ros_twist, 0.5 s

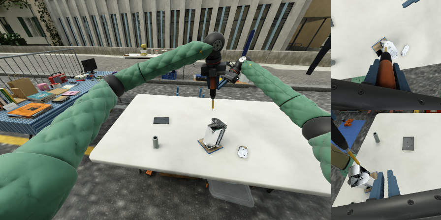R 915 -248 373, -30 64 -71, 91 42 0, 10. L 760 -168 441, 11 -24 -97, -27 -94 20, 30. Base. Camera 155 9 675, 82 12 -56, 14 -99 0

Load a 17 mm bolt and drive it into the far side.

right_twist: {linear: {x: 0.000, y: -0.003, z: -0.001}, angular: {x: 0.00, y: 0.00, z: 0.00}}
right_gripper: {position: 0.010}
left_twist: {linear: {x: -0.093, y: -0.187, z: -0.035}, angular: {x: 0.32, y: 0.29, z: 0.93}}
left_gripper: {position: 0.000}
cmd_vel: {linear: {x: 0.000, y: 0.000}, angular: {z: -0.002}}
